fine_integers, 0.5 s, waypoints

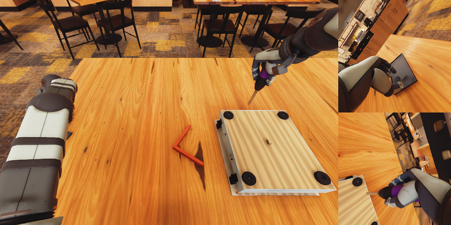R 513 -283 267, 4 -19 -98, 94 34 -3, 24, tips 5 11 104, 18 47 105, 4 47 106, -11 40 102. L 468 469 28, -8 4 -100, 99 -13 -8, 4, tips 14 -27 91, 15 -51 91, 5 -36 62, -8 -34 55. Base. Head 0 50. Camera 132 0 556, 64 0 -77, 0 -100 0
51289,-28333,26693,17114,24575,-2080,2390,462,1081,10405,1763,4733,10540,353,4729,10635,-1053,3952,10200,46850,46930,2827,-23042,-20117,426,403,1445,-2728,9057,1496,-5147,9125,531,-3635,6234,-813,-3384,5538,0,0,0,-7,8718

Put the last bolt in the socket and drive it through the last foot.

51275,-28299,26786,17118,24579,-2097,898,814,3478,9956,1661,3469,10031,443,3772,10180,-1053,3995,10200,46996,46802,1169,-23043,-20120,423,397,1452,-2735,9057,1489,-5152,9129,527,-3641,6250,-811,-3384,5548,-10,1,-1,-6,8721
